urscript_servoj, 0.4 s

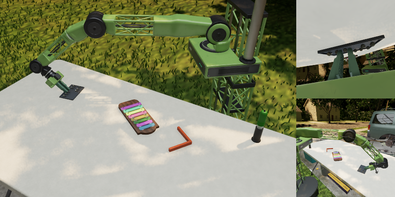R joints 10 84 47 15 97 15, 954 -86 12, -67 38 -64, -49 -87 -1, 14. Torso joints 791. Base. Camera 732 1566 1123, -14 -80 -59, -99 17 1
servoj([0.1671, 1.4707, 0.8182, 0.2657, 1.6916, 0.2555])
rq_move(220)
set_torso([0.791])
set_base([0.000, 0.000, 0.0000])

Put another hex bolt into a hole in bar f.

rq_move(255)
